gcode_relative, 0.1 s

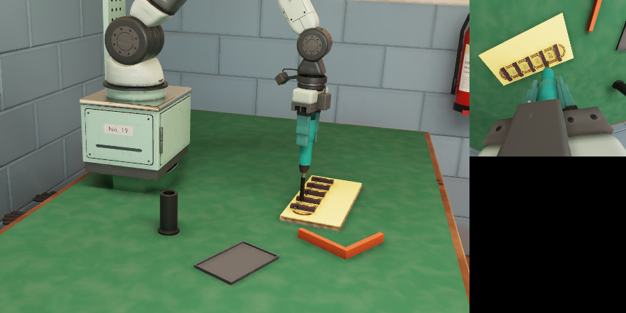R 442 -53 177, 0 -1 -100, -32 -95 1, 34. Camera 577 -1385 552, -21 93 -31, 97 24 4

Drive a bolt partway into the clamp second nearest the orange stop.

G91 G1 X0.0 Y0.0 Z0.0 A0.0 B0.0 C0.0 S0.3
